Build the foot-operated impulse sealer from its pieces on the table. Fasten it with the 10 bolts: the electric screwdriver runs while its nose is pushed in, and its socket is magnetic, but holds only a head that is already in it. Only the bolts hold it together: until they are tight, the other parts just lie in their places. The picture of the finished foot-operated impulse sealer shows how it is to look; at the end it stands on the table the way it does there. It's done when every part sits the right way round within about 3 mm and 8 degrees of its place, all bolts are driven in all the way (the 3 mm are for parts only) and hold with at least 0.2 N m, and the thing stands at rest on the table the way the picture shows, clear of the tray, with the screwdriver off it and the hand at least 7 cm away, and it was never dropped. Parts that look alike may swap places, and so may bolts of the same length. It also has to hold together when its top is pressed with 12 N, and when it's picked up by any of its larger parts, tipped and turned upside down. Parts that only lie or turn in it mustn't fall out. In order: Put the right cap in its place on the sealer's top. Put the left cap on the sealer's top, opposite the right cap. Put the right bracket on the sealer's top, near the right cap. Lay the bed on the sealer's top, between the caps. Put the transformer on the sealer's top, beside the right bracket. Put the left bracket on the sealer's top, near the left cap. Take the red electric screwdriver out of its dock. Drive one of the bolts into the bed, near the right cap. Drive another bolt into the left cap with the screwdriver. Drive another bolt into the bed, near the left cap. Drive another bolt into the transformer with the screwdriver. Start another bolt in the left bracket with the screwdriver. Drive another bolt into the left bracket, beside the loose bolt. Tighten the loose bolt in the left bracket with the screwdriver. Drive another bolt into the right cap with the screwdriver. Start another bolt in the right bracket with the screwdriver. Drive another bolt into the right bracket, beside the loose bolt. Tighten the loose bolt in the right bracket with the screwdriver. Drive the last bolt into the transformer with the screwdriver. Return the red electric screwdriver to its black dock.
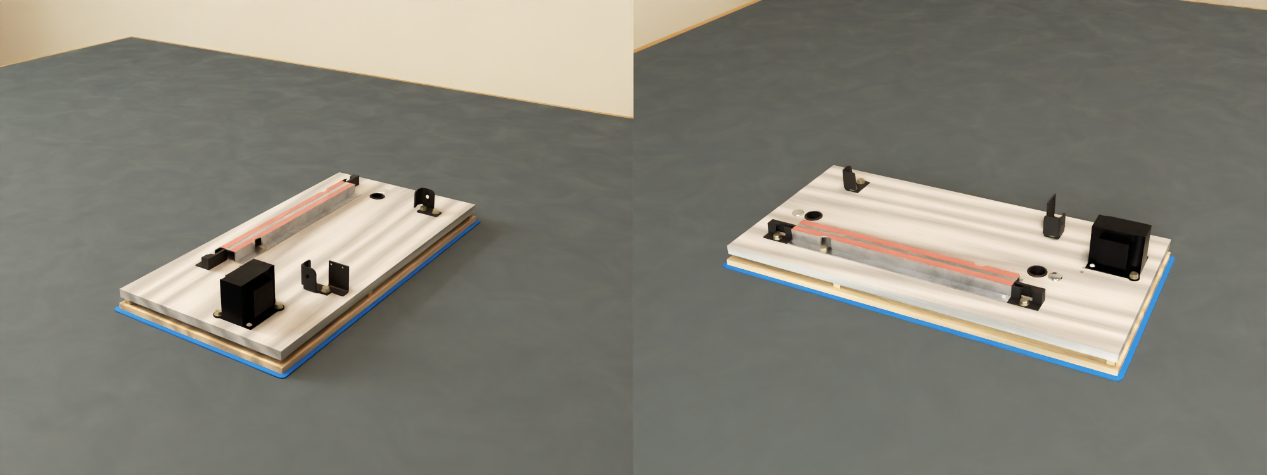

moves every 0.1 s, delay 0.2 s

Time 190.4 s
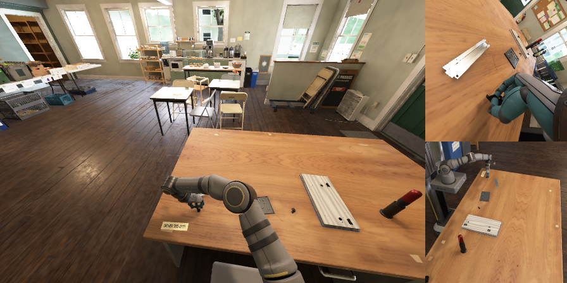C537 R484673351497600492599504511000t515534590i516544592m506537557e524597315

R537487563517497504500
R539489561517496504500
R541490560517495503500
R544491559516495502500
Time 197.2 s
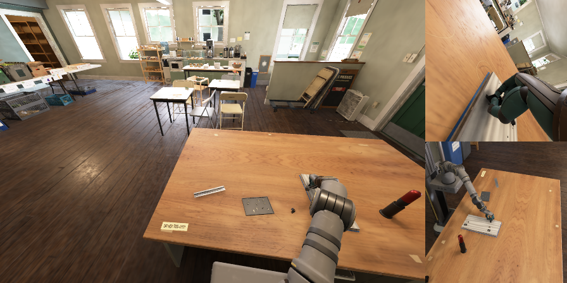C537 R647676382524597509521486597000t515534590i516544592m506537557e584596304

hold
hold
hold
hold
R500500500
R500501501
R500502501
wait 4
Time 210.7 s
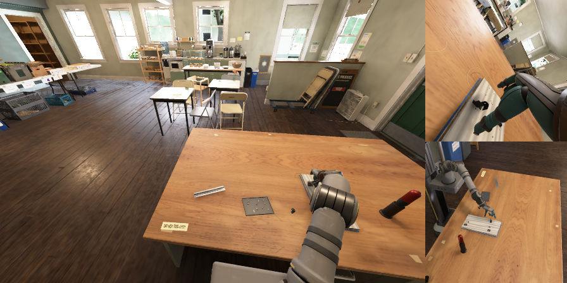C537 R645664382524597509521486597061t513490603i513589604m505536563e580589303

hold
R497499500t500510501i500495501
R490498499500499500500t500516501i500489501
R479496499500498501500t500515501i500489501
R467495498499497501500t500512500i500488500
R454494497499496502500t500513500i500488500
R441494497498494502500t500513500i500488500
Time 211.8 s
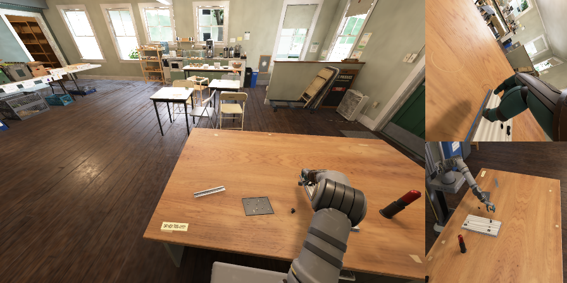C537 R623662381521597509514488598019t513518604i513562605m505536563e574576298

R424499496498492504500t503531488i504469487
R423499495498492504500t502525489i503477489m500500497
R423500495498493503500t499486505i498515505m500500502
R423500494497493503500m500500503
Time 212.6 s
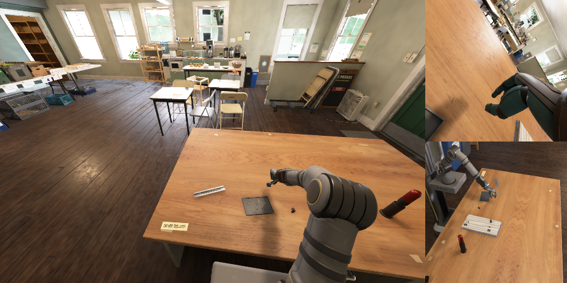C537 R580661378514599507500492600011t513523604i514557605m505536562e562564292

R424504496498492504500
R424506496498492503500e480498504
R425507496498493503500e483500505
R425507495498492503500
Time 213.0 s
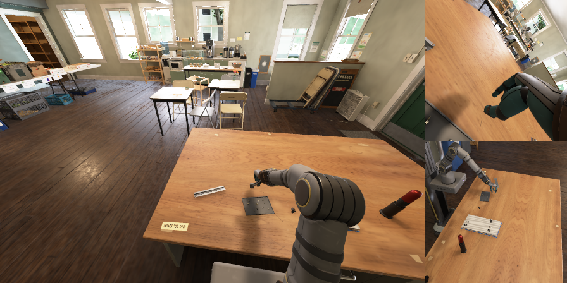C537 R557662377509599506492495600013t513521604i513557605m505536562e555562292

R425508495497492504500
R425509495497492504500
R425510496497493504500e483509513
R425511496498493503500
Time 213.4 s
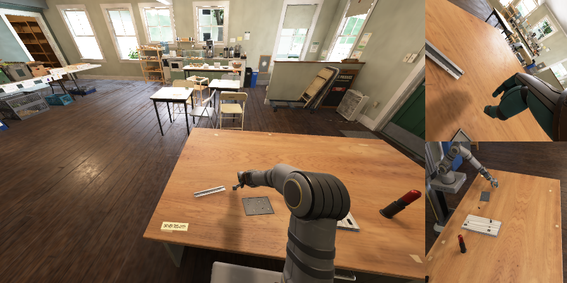C537 R535665376506600504484497599013t513521604i513557605m505536562e549563294

R429510496498493503500
R436510496498493503500
R446511497
R457513498499496502500
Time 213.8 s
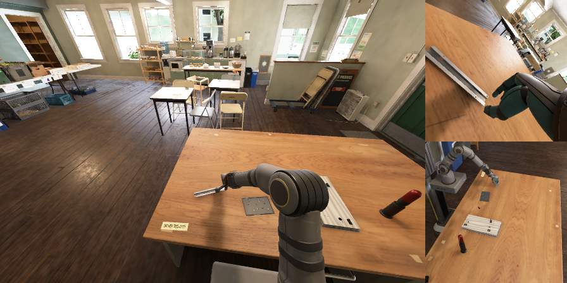C537 R513668375503600502477499597013t513521604i513557605m505536562e544567299

R469514499499497502500
R480514499
R490512500
R496509500
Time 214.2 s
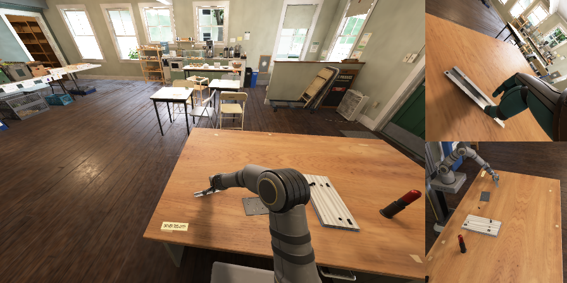C537 R500672374501600501473500596013t513521604i513557605m505536562e540571303

R499507500
hold
hold
hold
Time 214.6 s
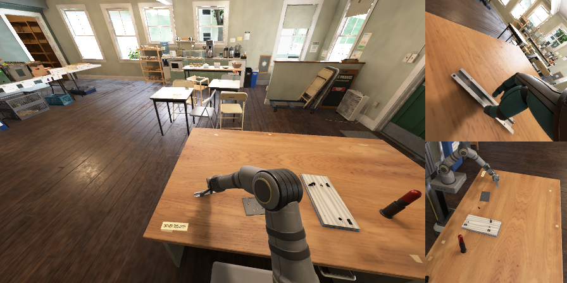C537 R498675374500600500473500596013t513521604i513557605m505536562e539572304

hold
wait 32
R501501500
R501502499
R501504499
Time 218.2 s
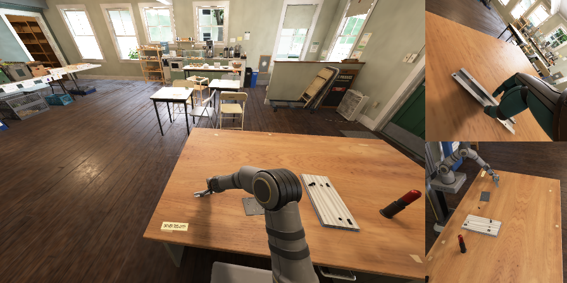C537 R498675374500600500473500596013t513521604i513557605m505536562e539572304

R501506499
R500507502
R499507505
R498507507
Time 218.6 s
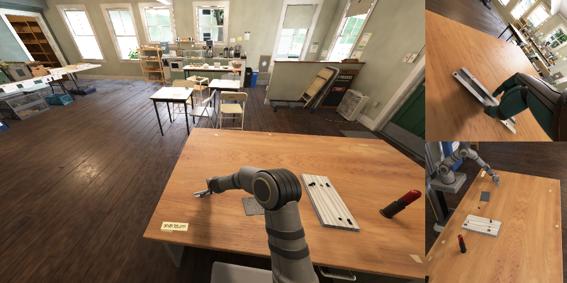C537 R498677373500600500473500596013t513521604i513557605m505536562e539573305

R498507508t500503500i500498500
R498505507t500504500i500496500
R499502507i500498500
R499498506t501508498i501493498m500500498
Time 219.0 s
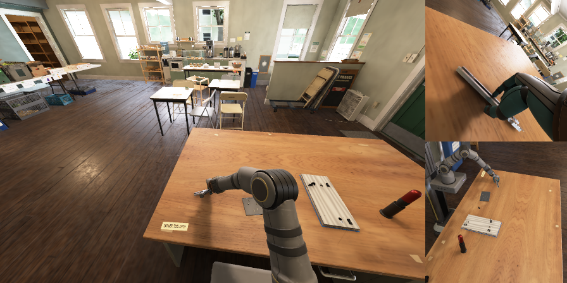C537 R497679375500600500473500596012t513523604i513557605m505536562e539576307

R500495504t500496500i500504500m500501500
R499493505m500500501
R499492506t499493501m500500501
R499492506
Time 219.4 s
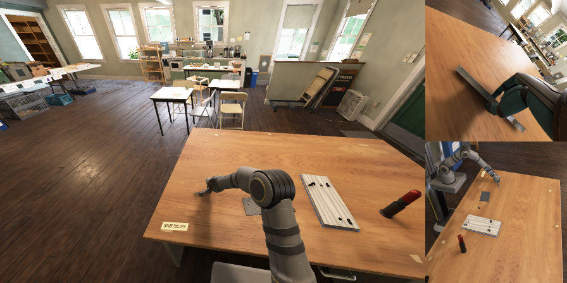C537 R497679377500600500473500596008t513525604i513555605m505537562e538576307

R499493506
R499493507
R498493508
R498494510
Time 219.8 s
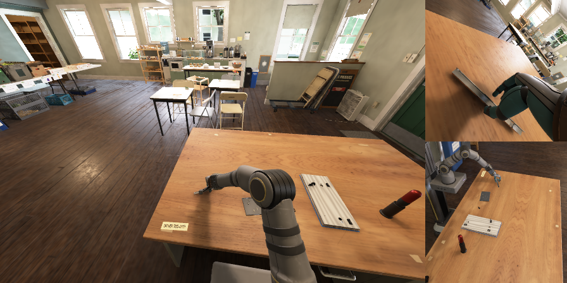C537 R496676379500600500473500596015t513520605i513559605m505537562e539576307

R497494511
R498494513
R497495514
R497497514
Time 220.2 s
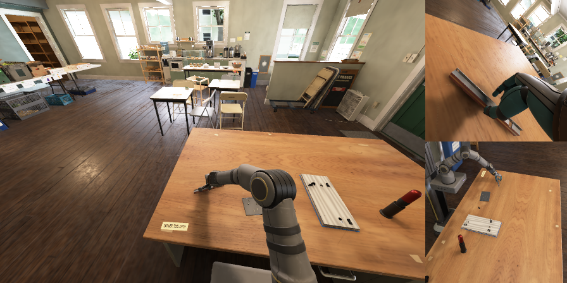C537 R495675382500600500473500596015t513520605i513559605m505537562e540577308

R497498515
R497498515
R496498514
R497494513
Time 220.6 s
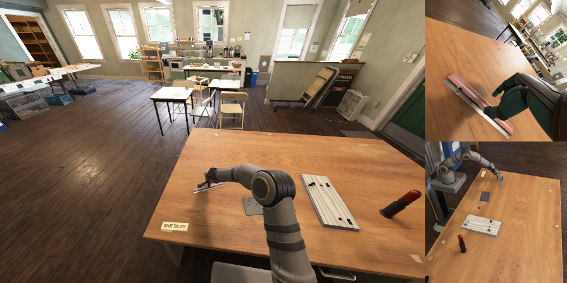C537 R494674386500600500473500596015t513520605i513559605m505537562e541581310

R497490510
R499490507
hold
hold
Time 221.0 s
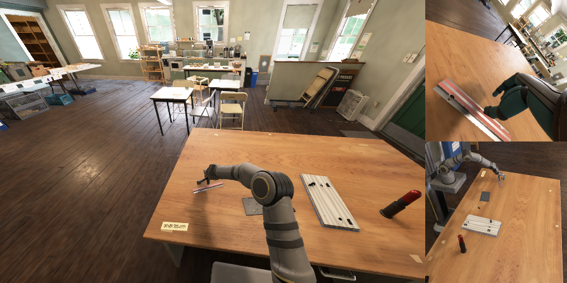C537 R493672389500600500473500596015t513520605i513559605m505537562e542583312

hold
hold
hold
hold
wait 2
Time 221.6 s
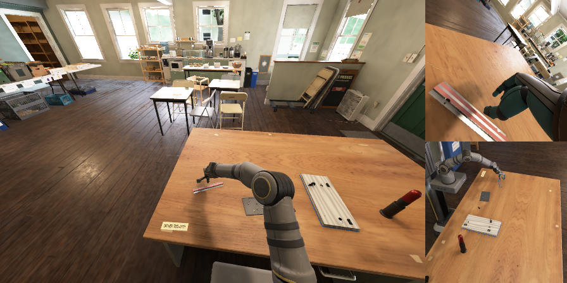C537 R493671390500600500473500596015t513520605i513559605m505537562e543583312

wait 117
Rt500498500i499503501
Rt500490502i499512502
Rt500479501i500521501
Rt500474499i500522499
Rt501479497i501518497
Rt500488497
hold
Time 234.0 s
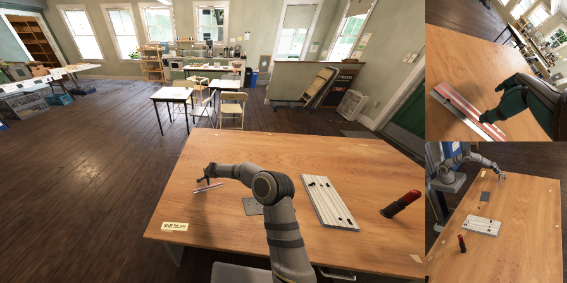C537 R493671390500600500473500596049t512498605i512582606m505537562e542583312

hold
Rt500499500
hold
hold
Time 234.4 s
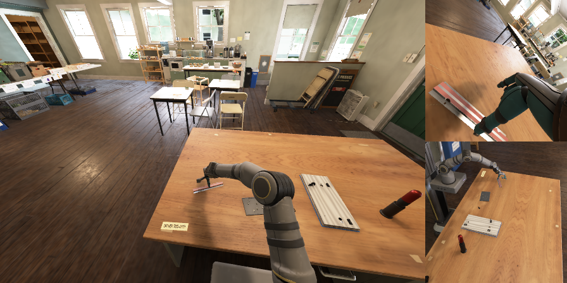C537 R493671390500600500473500596061t513489603i513588604m505537562e542583312

R501500499t500509500i499495501
R501501498t500512497i500490498
R502501497t500513494i500489494
R502502496t500509493i500488487
R503502496500499500500t499504493i500490489
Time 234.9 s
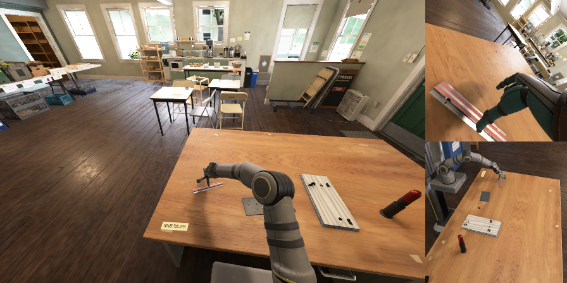C537 R493672390500600500473500596043t514501602i513578603m505537562e542583312

R503502496i501490493
R503503495i501490498
R503503495i501490499
R502504494t500497489i500495500
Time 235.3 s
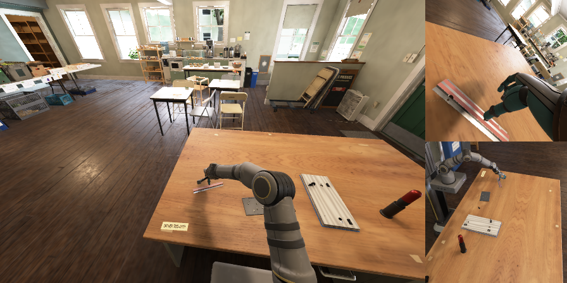C537 R494672388500600500472500596028t513510600i514563592m505537562e543582311

R502505493t501506493i501496500
R503506493t501510495i500498500
R504506493500499500500t501510498
R504506493t500505499
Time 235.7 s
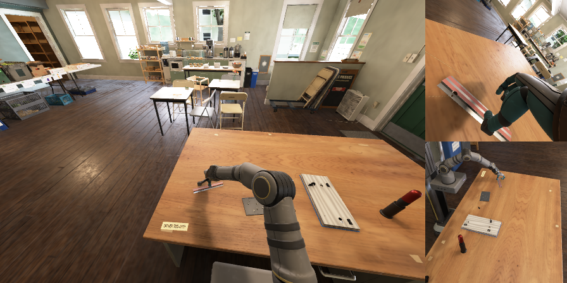C537 R494674387500600500472500596022t514513591i514558592m505537562e542581311

R503507493
R502506494t500502500
R502506495t501503500
R501505496t500501499i500498499
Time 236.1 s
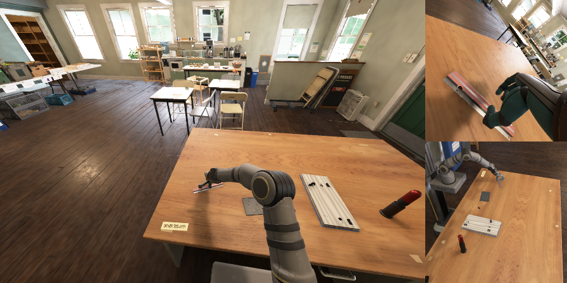C537 R495676385500600500471500596016t514518591i514557592m505537562e541580310

R502505498t500505498i501493497m500500498
R501504499t501510497i502489496m500500497
R501504499t501510497i502491496
R501504498t500498501i499506502m500500502
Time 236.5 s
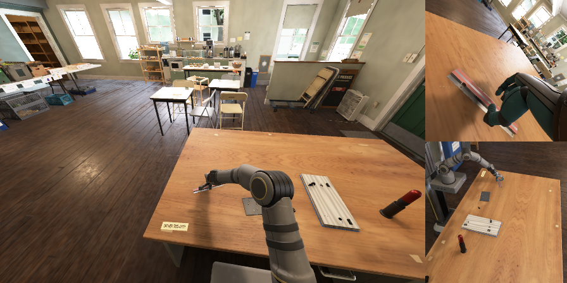C537 R495678384500600500471500596007t514524589i515551589m505537560e540580310

R501504498m500500502
hold
R501502499t500497501m500500501
hold
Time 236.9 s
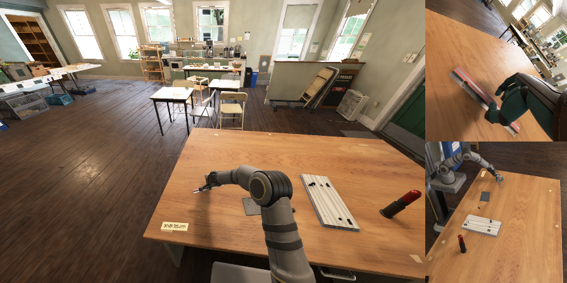C537 R495679383500600500471500596011t514523590i515556591m505537561e540581310

R501501500
R501501500
R500502500
hold
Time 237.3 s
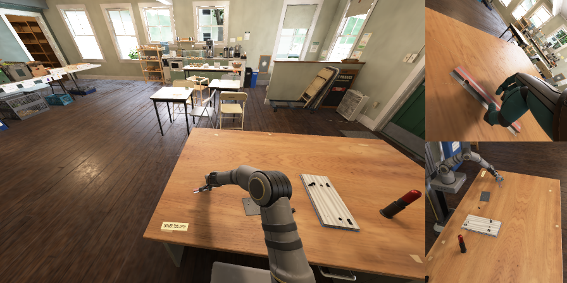C537 R495679383500600500471500596012t514522590i514557591m505536562e539581310

hold
hold
hold
hold
R501499500
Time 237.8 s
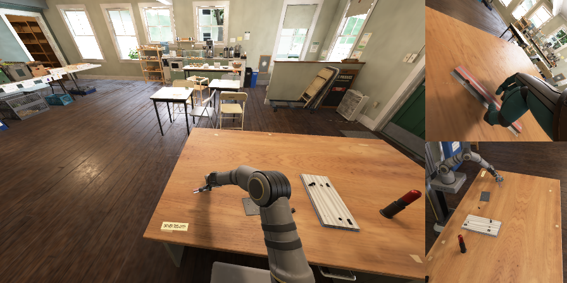C537 R495680383500600500471500596012t514522590i514557591m505536562e539581310

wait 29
R501500500501499500500
R501503500
R502507500
R502509500
R501509500
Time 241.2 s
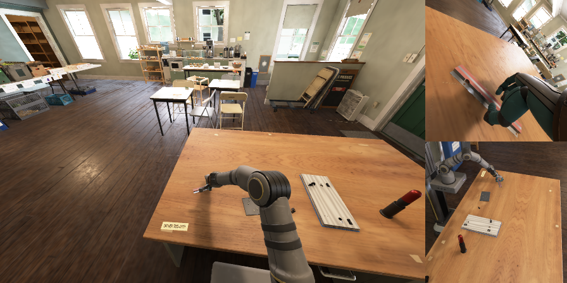C537 R495680383500600501470499595012t514522590i514557591m505536562e538581310

hold
hold
hold
hold
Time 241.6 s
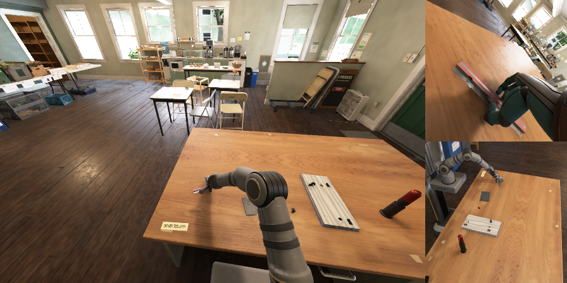C537 R495683383500600501470499595012t514522590i514557591m505536562e538582311

hold
Ri500500501
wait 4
Rt500501500i500499500
Rt500504500i500495500
hold
Rt500504500i500495500
Ri500495500
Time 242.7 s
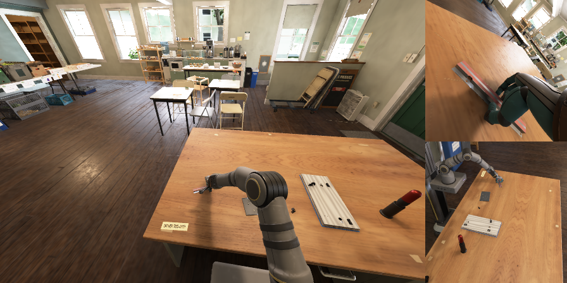C537 R495683383500600501470499595008t514525590i515553592m505536562e538582311

Rt500499500i500499500
Rt500500499i500498499
Rt501503498i501496497m500500498
Rt501505498i501494497m500500497
hold
Rt500506498i501494498m500500497
